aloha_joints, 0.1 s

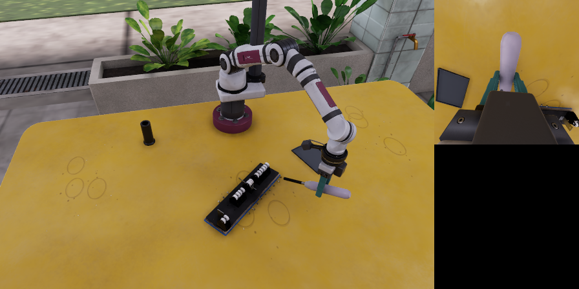R joints -21 56 65 -20 70 -38, 485 185 73, 0 -1 -100, 64 -77 0, 30. Camera 1053 -237 860, -73 11 -68, 18 98 -2
[-0.368, 0.974, 1.136, -0.349, 1.216, -0.664, 0.37]

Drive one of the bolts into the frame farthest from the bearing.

[-0.365, 0.990, 1.165, -0.318, 1.164, -0.666, 0.00]
